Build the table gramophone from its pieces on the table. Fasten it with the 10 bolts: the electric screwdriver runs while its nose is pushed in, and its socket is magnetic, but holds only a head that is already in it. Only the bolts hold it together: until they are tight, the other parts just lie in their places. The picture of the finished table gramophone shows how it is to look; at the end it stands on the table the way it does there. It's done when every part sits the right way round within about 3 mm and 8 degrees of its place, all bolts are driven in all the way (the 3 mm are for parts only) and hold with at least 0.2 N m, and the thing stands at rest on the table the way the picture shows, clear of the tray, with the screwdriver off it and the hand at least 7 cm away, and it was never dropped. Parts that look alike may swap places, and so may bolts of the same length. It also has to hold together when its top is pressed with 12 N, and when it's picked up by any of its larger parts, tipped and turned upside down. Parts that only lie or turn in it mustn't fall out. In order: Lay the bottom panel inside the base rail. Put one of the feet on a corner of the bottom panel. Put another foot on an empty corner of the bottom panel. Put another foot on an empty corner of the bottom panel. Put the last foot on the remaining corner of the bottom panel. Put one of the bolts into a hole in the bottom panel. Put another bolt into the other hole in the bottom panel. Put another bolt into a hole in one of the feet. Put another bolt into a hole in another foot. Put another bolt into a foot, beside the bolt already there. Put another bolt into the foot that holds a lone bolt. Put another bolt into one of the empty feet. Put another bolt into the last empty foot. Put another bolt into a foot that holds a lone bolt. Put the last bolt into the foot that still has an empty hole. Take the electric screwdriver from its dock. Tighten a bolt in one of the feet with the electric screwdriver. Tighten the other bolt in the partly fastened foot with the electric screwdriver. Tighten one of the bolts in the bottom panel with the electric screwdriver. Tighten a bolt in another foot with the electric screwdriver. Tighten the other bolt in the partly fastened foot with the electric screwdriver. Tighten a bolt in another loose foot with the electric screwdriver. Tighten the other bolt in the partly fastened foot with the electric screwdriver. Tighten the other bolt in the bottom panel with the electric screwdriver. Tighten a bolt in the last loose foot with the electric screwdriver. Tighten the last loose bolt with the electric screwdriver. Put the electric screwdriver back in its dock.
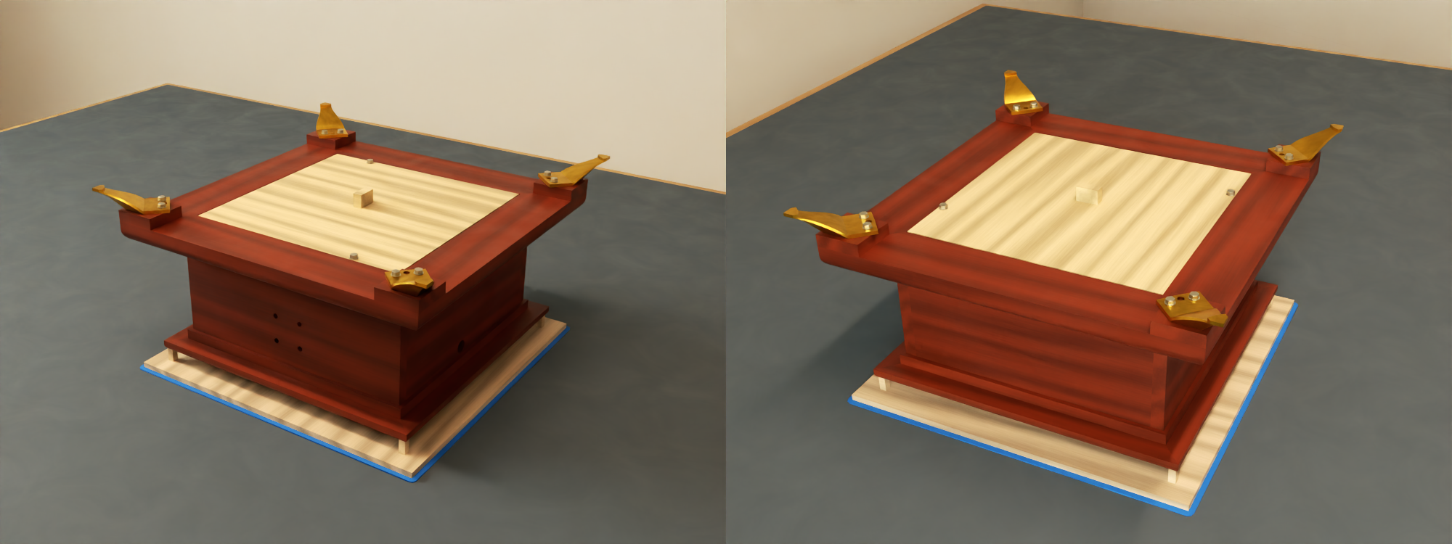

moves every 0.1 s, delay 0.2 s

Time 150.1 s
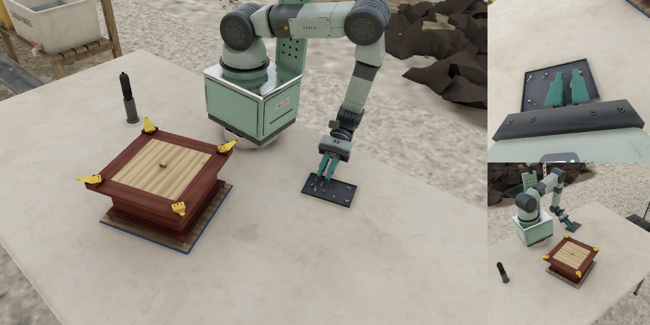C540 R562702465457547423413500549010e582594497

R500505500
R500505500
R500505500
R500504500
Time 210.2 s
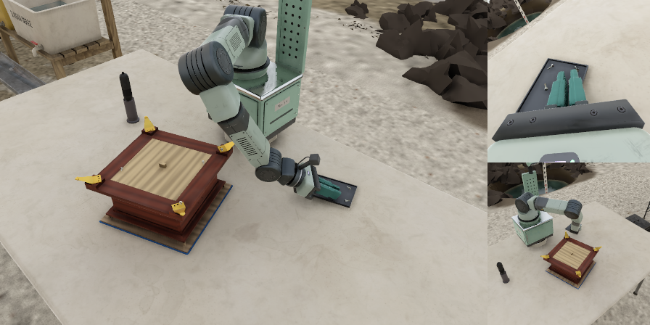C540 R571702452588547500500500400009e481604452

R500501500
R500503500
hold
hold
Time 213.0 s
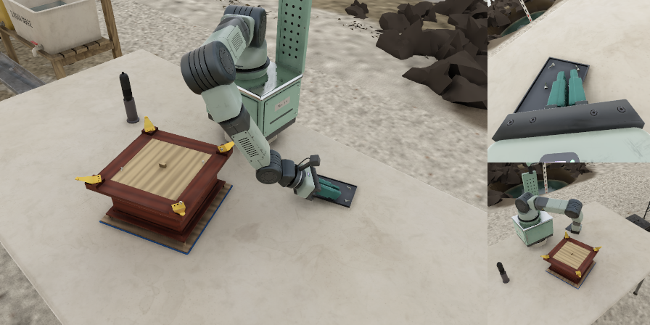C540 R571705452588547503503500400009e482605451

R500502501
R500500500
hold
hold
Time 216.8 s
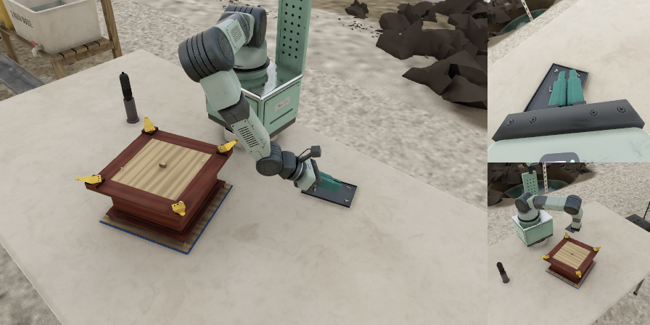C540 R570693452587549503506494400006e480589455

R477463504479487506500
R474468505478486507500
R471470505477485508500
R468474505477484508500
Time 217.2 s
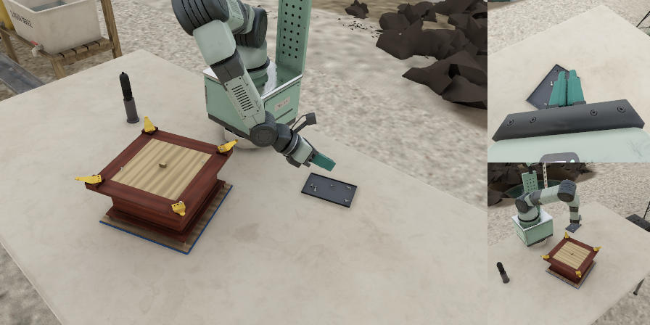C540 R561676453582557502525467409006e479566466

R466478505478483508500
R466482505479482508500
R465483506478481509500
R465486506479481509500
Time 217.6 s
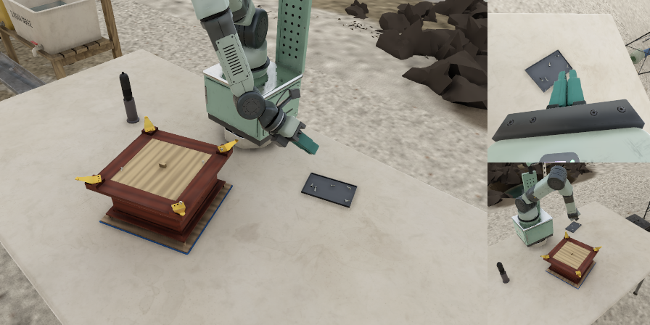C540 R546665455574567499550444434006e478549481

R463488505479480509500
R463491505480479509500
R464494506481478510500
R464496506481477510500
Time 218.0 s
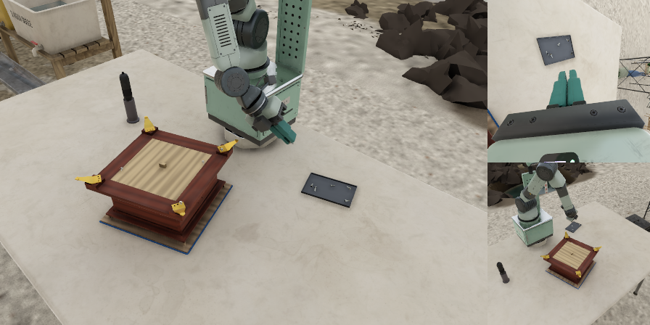C540 R531659458566575496572436472006e478540493

R465497506482477510500
R465499507483477511500
R464500506483476511500
R465502505484476511500
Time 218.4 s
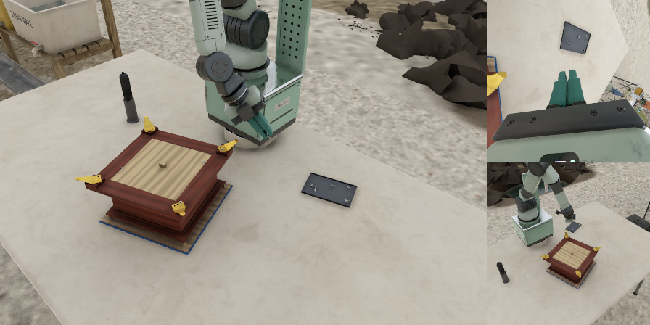C540 R515657460555583495583446517006e477535502

R465504505485476511500
R466507505486475511500
R467510505486474512500
R469511504487474512500e494501503
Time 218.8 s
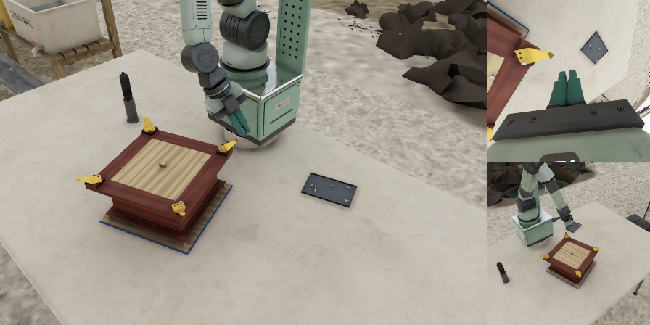C540 R500658463544589492576468557006e474534507

R471512504488473512500
R478513503490478511500
R485515503493484508500
R492513502497491505500
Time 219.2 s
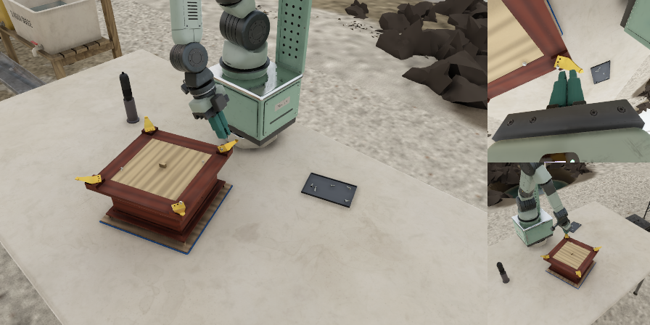C540 R486663464532594489550493586006e470536508

R497508501499497502500
R499504500
hold
hold
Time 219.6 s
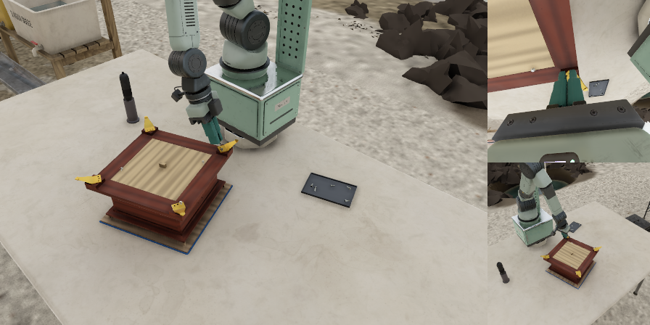C540 R483668465527595488540500592006e467538506

hold
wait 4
R500502500
R500504500
R500504501
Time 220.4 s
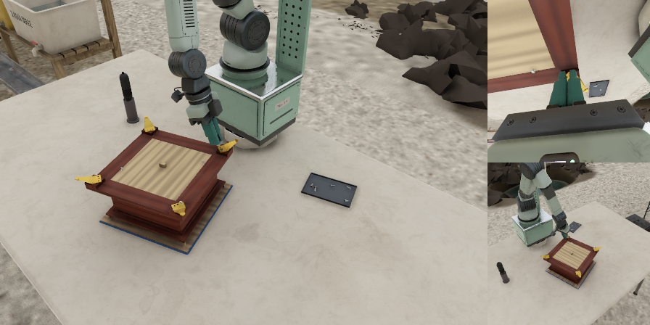C540 R483668465527595488540500591006e467538506

R500504501
R500503500
R500503500
R499503500
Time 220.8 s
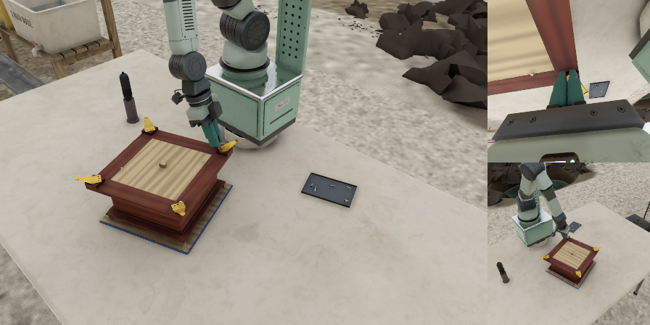C540 R483670465527595488540500592006e465539505

R499503501
R500502500
R500501500
hold
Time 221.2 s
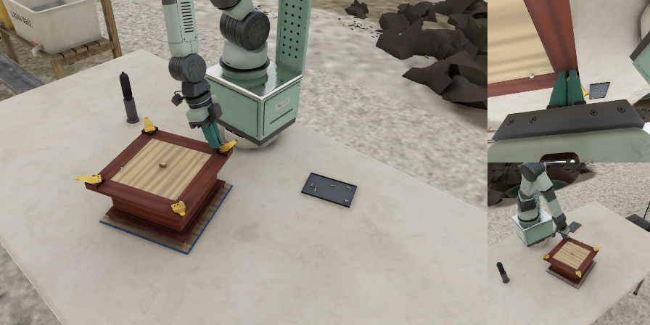C540 R483671465527595488540500592006e464540504

hold
hold
hold
hold
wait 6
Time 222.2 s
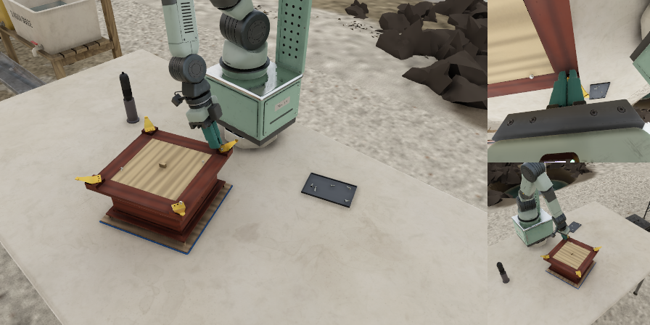C540 R483671465527595488540500592006e464540504

hold
hold
hold
hold
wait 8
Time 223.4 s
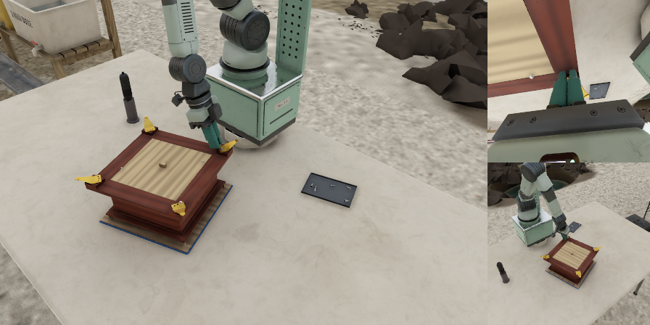C540 R483671465527595488540500592006e464540504

hold
hold
hold
hold
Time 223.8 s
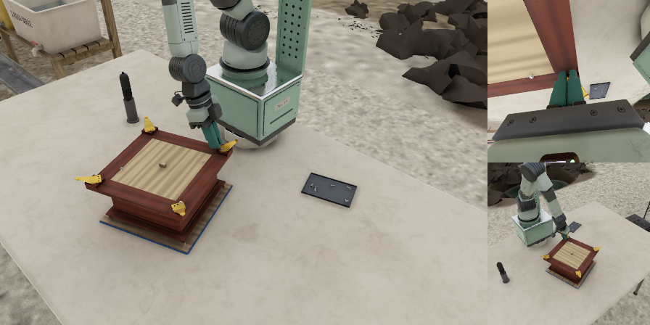C540 R483671465527595488540500592006e464540504

hold
hold
hold
hold
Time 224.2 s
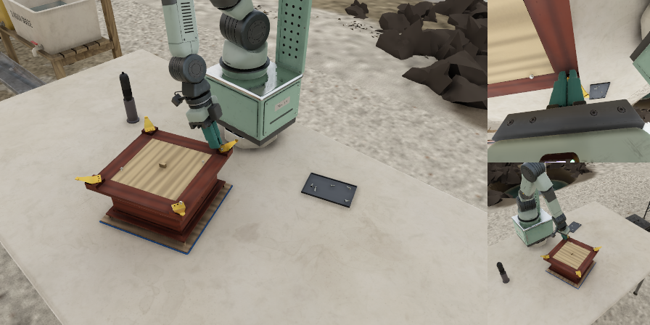C540 R483671465527595488540500592006e464540504

hold
R500500500500500500515
R500500500500500500505
hold
hold
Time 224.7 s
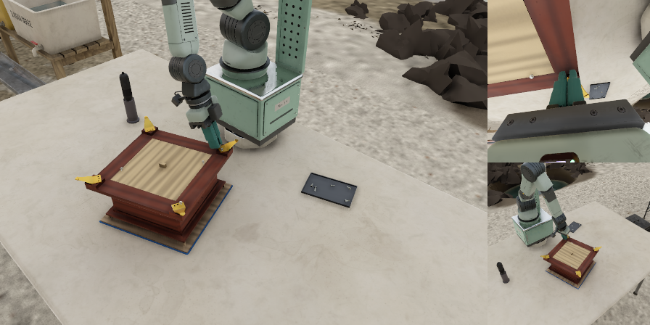C540 R483671465527595488540500592006e464540504

hold
R500498500
R500496500
R500493500
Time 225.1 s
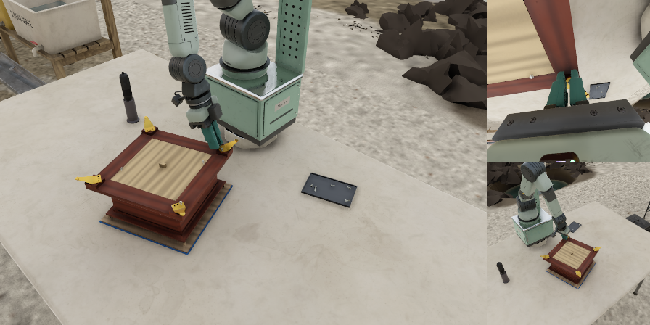C540 R483671465527595488540500592011e465540504

R501489500501501499519
R509484500506508495500
R518481500512516490500
R526483501516521488500
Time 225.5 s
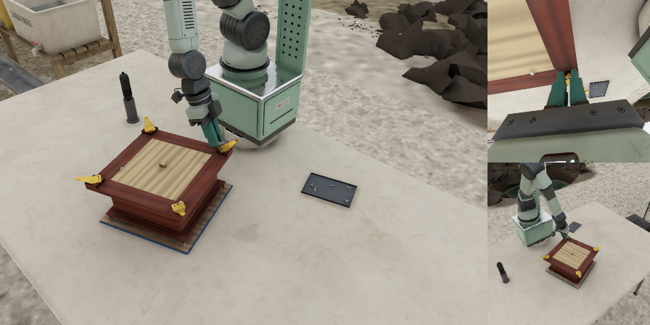C540 R484667465529595489542498591011e468537506

R531488501518523487500
R534491500519522488500
R537492500520523488500
R536494500521522490500
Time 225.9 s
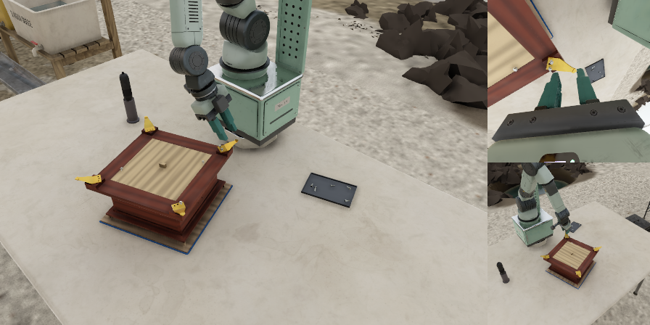C540 R496661466543590500565468569030e474536503

R537496500522522491500
R537498500522521492500
R538500500522520492500
R538502499523520493500
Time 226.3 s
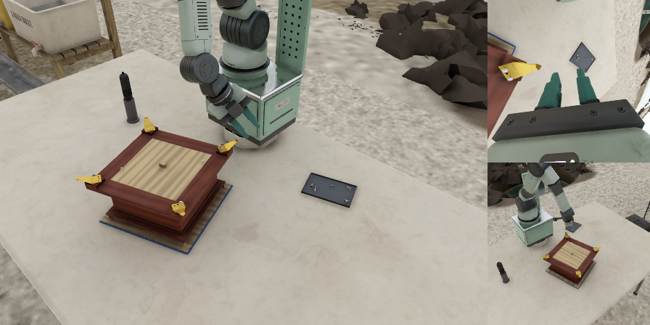C540 R512658466557581511576442530030e477539496

R538504499524520495500
R538507500524519496500
R539509500524519496500
R538511500524519497500
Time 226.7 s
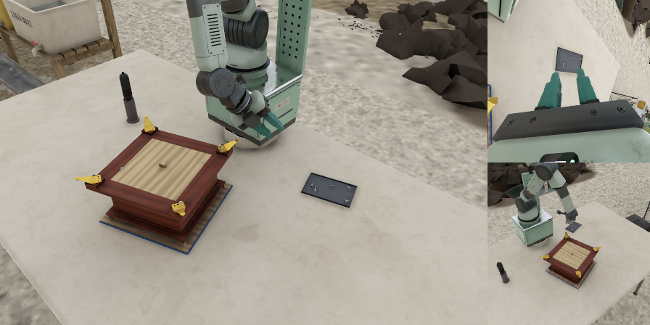C540 R529660466569570519573433484030e479545485

R538514500524518498500e511522473
R537517500524517499500
R536521499524518500500
R534524497523517500500
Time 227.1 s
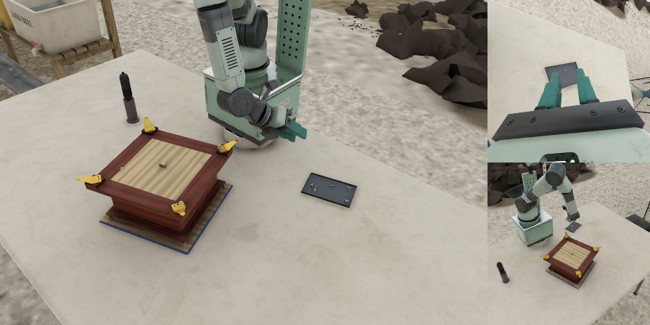C540 R546665466577560523560445442030e484555473

R533528497523516500500
R532533497522516501500
R529536497521515501500
R525540497520514501500
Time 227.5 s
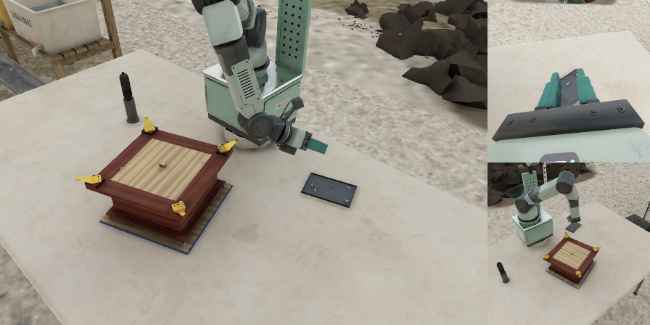C540 R560676465582552523542472414030e488571461

R518543497517512501500
R511540498511508501500
R505534499
R501522499501501501500
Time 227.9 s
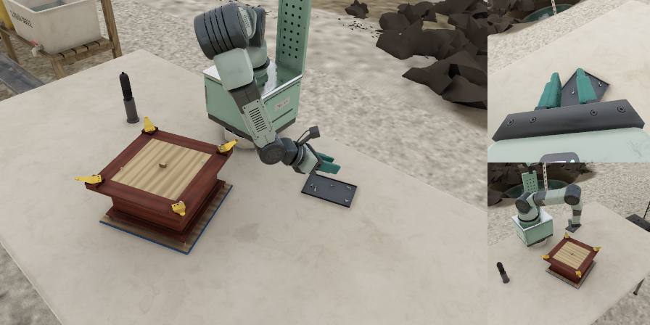C540 R570694464586547521525498403030e491592452

R500511500
Re503502499
hold
hold
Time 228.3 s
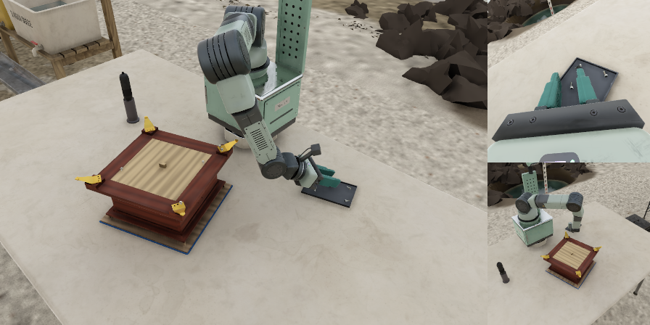C540 R571702464586547521523501403030e492598451

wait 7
R500500500500500500480
hold
R500500499
hold
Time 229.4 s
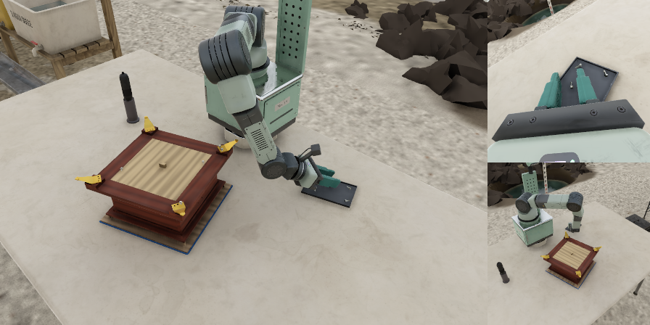C540 R571702464586547521523501403028e492598451

hold
R500501500
R500503500
R500505500
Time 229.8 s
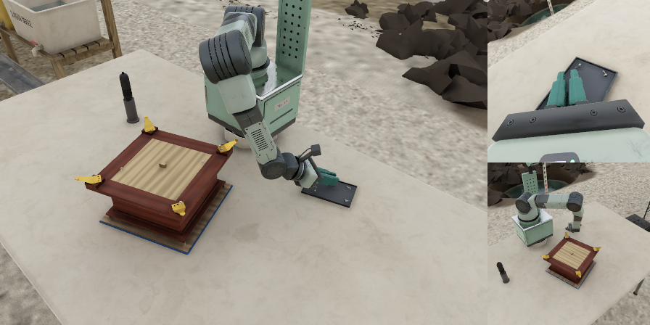C540 R571702464586547521523501403010e492598451

R500505500
R500505500
R500505500
R501504500
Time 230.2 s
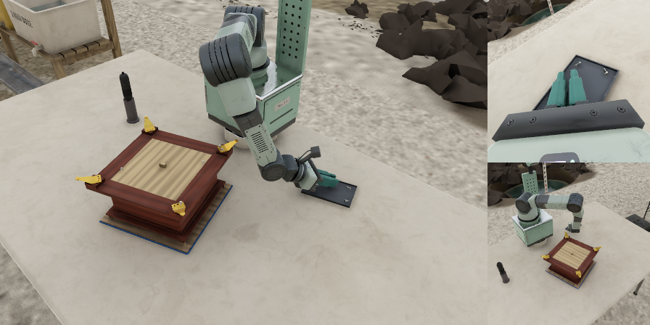C540 R571704464586547521523501403010e492600450

R501503500
R500502500
R499502501
R500502500
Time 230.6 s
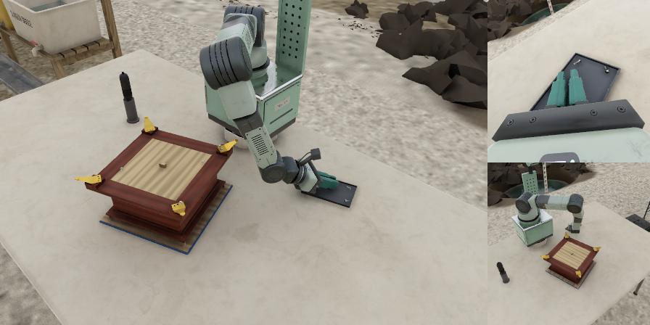C540 R571706464586547521524501403010e493602450

R500503500
R500500500
hold
hold
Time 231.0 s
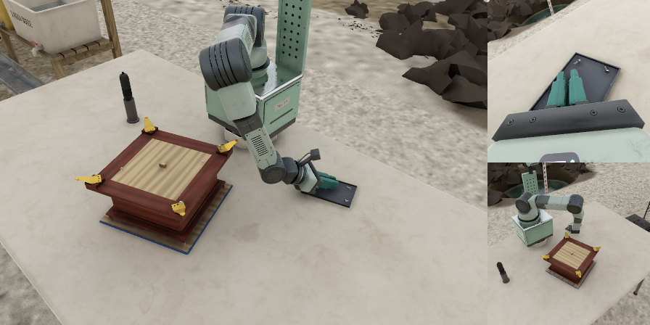C540 R571706464586547521524500403010e492602450

hold
hold
hold
hold
R500501500
R500501500500500500490
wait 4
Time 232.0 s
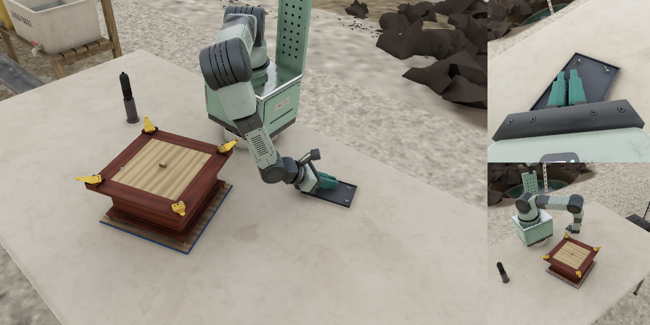C540 R571706464586547521523500403006e492602450

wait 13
R500499500
R500495500
R499489500
R497478499497499499500
R493464496492497499500
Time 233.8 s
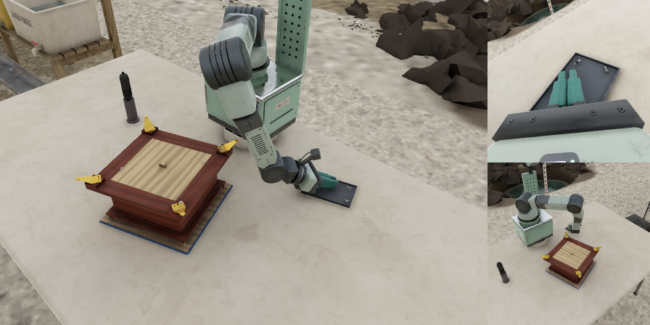C540 R571705464586547521523501403006e492600450

R487456492486494499500
R481460489481491498500
R476464487478489498500
R472469486476488498500
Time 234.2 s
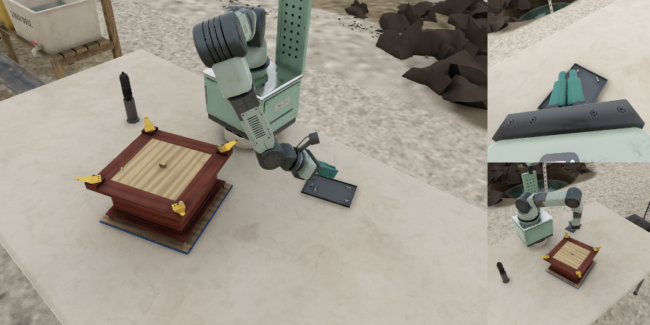C540 R567689461585549519529485406006e487582456

R469474485476487499500
R467478484477487500500
R466480483477487500500
R464482483476486501500e491478518
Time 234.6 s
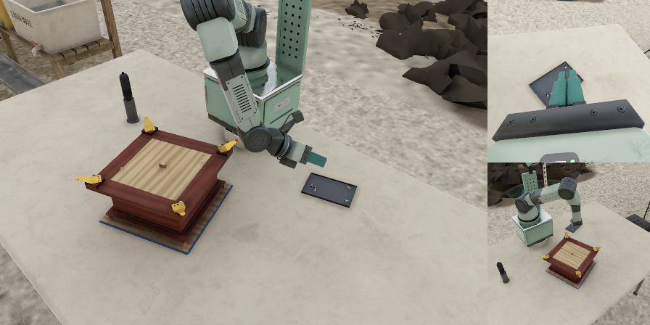C540 R554676455583554516545453424006e481567465

R463484482476485501500
R463485481477485502500
R462487480477485502500
R461488480477484503500
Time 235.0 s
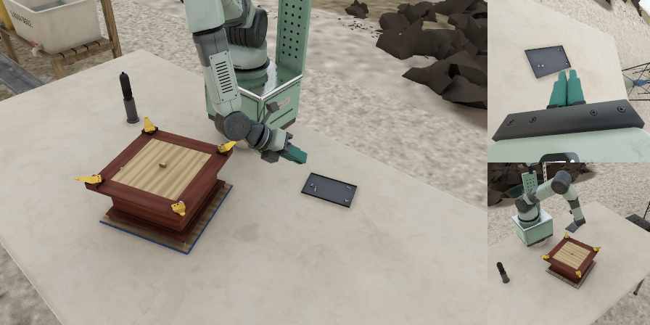C540 R538669447579560513558432456006e477559472

R461491481479484504500
R460493480479484504500
R459494480479483504500
R458496480479483505500
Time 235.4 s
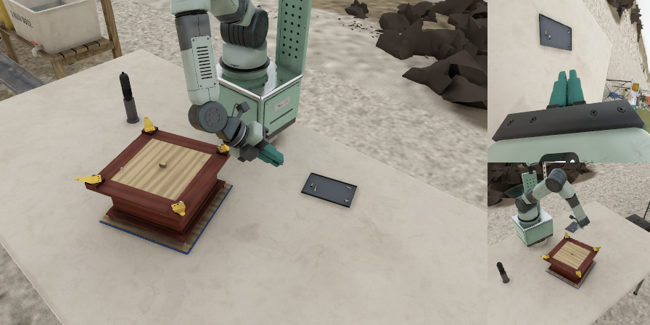C540 R521664438574567510568426496006e472556477

R460497480480483506500
R461498480480482507500
R461499480481481507500e494503501
R461500480482481508500
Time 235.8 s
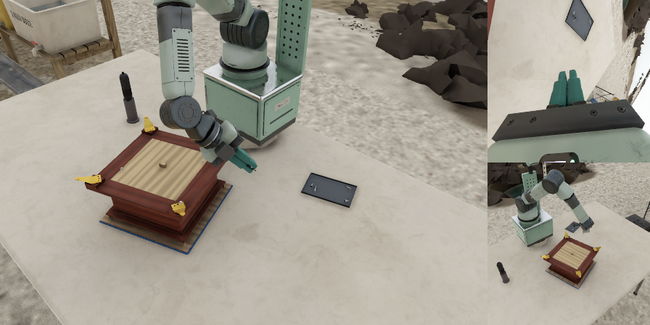C540 R503662429566575506568437536006e466556480

R460501480482480509500
R460501482483480509500
R459502482484480510500
R459505482485479511500
